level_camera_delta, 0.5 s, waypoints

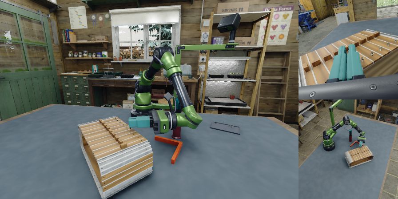R -60 206 452, -100 2 -8, -8 0 100, 5. Camera 366, 0 26 97, 100 0 0

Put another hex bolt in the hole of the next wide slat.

R498502500499500502495
